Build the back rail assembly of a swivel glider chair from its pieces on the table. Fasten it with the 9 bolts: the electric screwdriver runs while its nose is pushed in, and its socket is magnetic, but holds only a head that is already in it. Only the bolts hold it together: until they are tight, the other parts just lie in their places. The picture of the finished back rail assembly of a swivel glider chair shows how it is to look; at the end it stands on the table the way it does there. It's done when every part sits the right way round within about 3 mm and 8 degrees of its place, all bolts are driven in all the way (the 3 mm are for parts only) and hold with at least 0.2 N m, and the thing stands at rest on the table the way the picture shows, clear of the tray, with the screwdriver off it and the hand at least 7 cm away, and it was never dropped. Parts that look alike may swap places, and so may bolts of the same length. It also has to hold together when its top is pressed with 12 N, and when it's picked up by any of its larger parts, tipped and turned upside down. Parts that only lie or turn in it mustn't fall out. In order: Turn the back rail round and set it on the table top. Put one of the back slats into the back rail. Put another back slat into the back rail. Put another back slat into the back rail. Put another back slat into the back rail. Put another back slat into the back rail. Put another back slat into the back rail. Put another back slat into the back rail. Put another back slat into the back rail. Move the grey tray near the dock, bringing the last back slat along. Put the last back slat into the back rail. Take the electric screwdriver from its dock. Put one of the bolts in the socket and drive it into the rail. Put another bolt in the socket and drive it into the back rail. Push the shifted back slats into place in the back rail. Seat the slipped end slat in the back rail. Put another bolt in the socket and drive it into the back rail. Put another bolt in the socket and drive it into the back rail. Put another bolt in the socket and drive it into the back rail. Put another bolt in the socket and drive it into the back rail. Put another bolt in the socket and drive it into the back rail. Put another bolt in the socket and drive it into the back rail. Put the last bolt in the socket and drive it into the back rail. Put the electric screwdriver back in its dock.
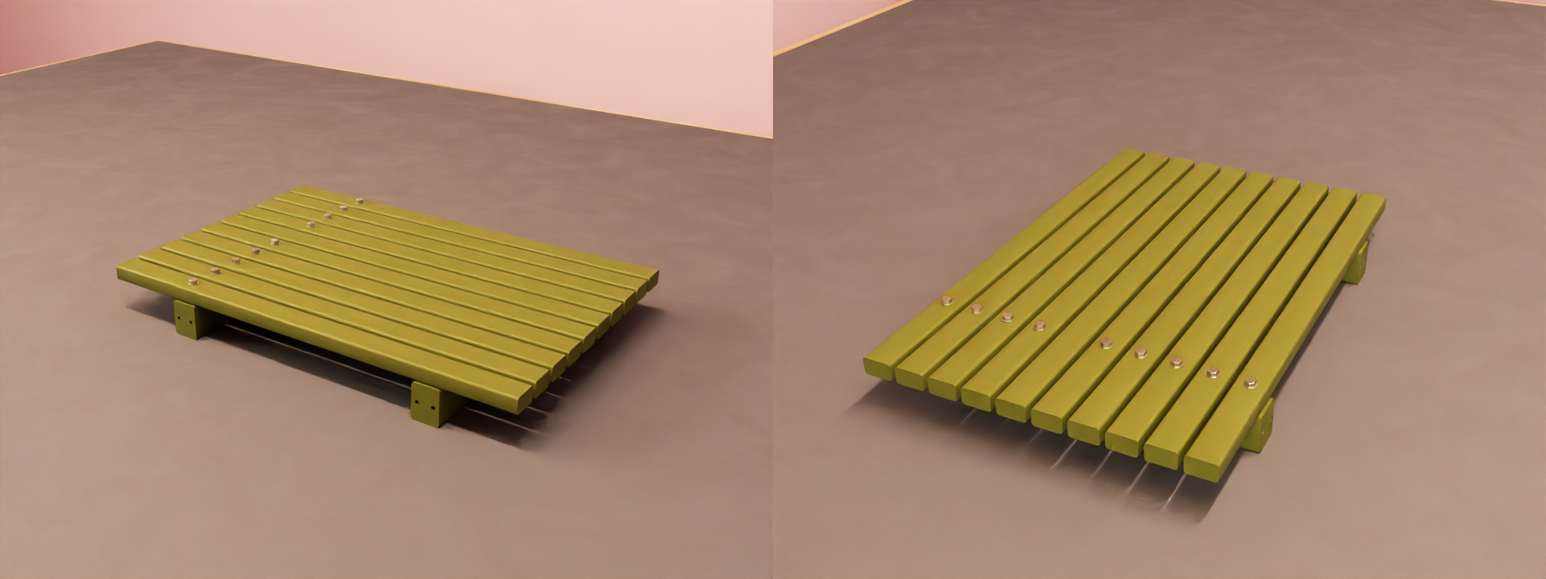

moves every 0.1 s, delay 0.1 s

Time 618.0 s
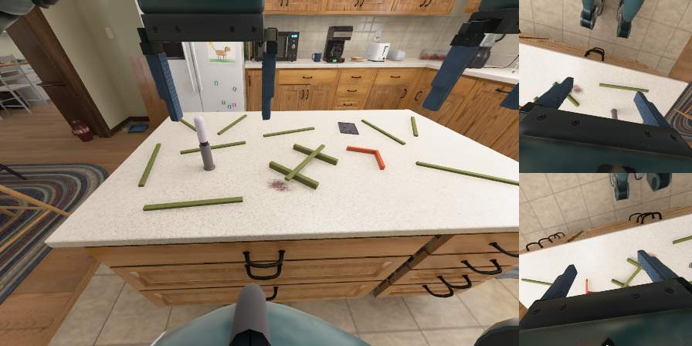C539 R579523316500600500400500496110e613489252 L489525310500600500400500496110e423504297 E498539

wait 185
E497501
E479504
E448510
E416515
E396519
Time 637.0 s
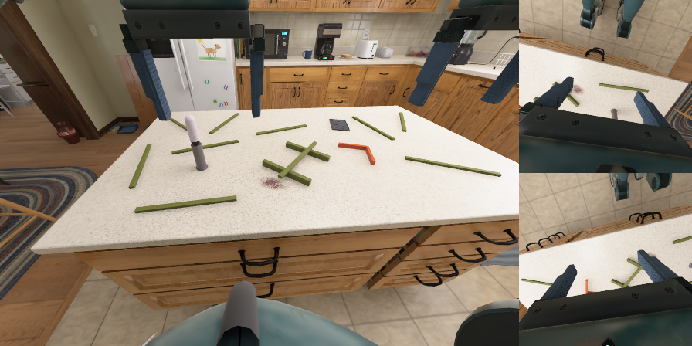C540 R572523321500600500401500489110e611488261 L483524309500600500401500489110e418503291 E493540

E397519
E419515
hold
hold
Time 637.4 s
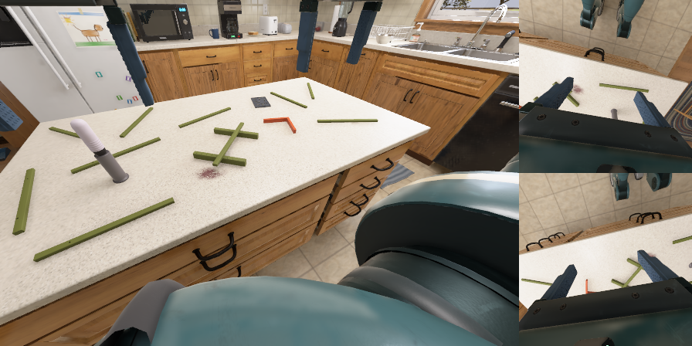C544 R525521343500600500415500447110e587487306 L451523294500600500416500447110e400502249 E468544

hold
hold
hold
hold
hold
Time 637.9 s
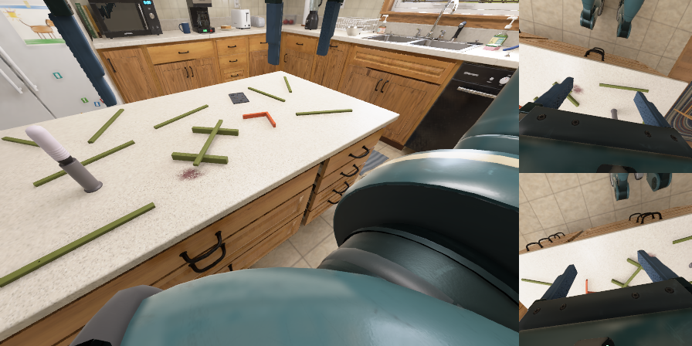C545 R520521345500600500418500443110e583487310 L448523291500600500418500443110e399502245 E465545

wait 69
R501500500500501500500
R503500501500503500500
R507500502500506501500
R511501503500510501500
R514501504501513502500
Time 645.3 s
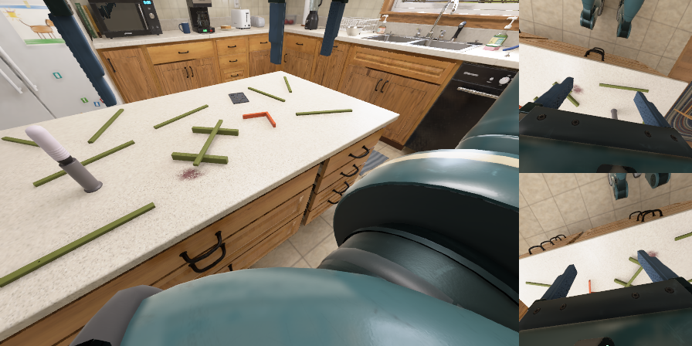C545 R522521345499600500414499448110e585487309 L448523291500600500418500443110e400502245 E465545

R517502504501516502500e514505492
R521503504500519502500
R523505504499522503500
R524507505499524504500e519511491
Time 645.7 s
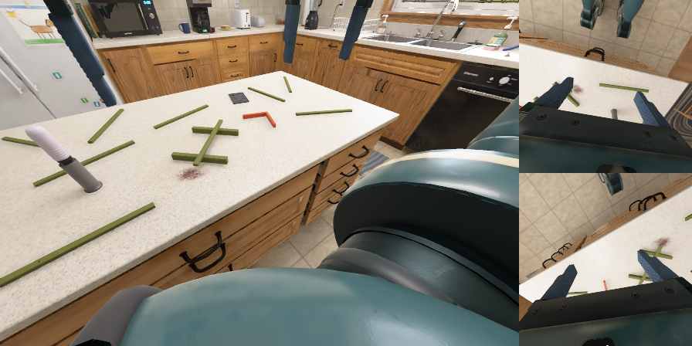C545 R532523347495600501403496476110e593491306 L448523291500600500418500443110e399502245 E465545

R526509505498527504500
R526511503497529504500
R526514502496530505500
R524517502495530505500e521521492
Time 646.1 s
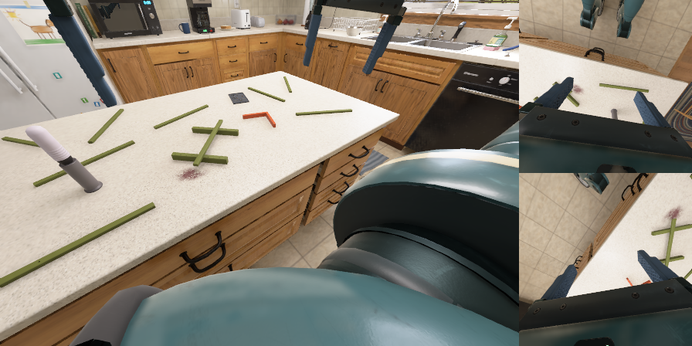C545 R541527348490599501401490513110e599496303 L448523291500600500418500443110e399502245 E465545

R521520502493531505500
R518523501492532505500
R514526500491532506500e517531498
R508527499490531505500e514534502
